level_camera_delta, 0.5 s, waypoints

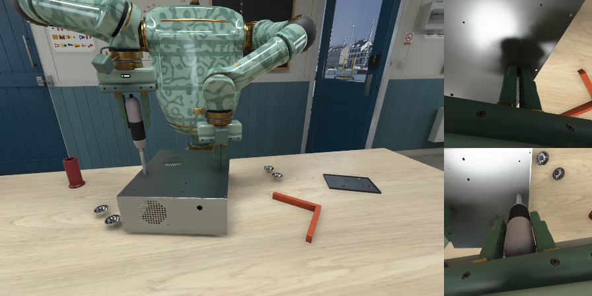R -201 112 478, -1 100 8, -98 0 -18, 36. L -9 247 525, 0 100 0, 99 0 15, 6. Base. Camera 364, 0 35 94, 100 1 0

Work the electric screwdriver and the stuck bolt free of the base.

R500501499500500500500 L502508501500500499497 B500500500
